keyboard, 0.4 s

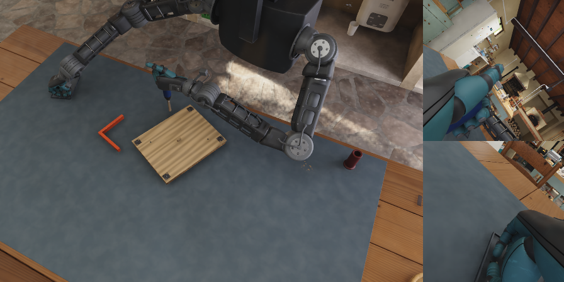R -700 1171 1010, -3 100 0, -99 -3 11, 3, tips 17 34 106, 18 60 108, 6 44 75, -10 40 66. L -192 831 870, -44 -4 90, 89 4 44, 0, tips 65 -96 79, 22 -37 73, 5 -37 74, -11 -35 72. Base. Camera 1172, 0 84 54, 100 0 0

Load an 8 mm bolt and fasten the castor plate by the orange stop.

R> a1 f2 x1
